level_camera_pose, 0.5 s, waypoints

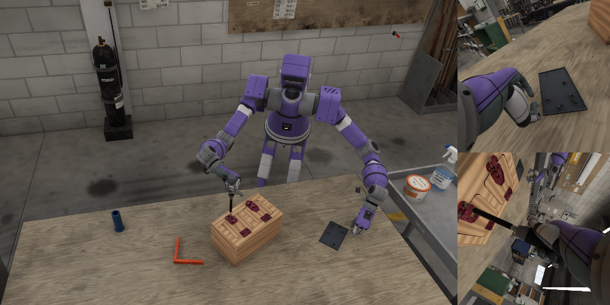R 48 1059 968, 4 32 -95, 100 7 7, 0, tips 65 96 78, 21 30 73, 6 27 62, -11 24 58. L 637 1351 1047, -26 96 8, 34 1 94, 6, tips 18 -32 106, 18 -62 108, 6 -44 74, -10 -40 66. Base. Camera 1386, 2 64 77, 100 -3 0
R512765492504532405600507507000t500500500i500500500m500500500r500500500 L659838512474596508534501594006t500500500i500500500m500500500r500500500 B500500500

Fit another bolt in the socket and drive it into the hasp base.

Rt499499502i500499495m500502498r500502496 L659838511477596514552501585006i500501500
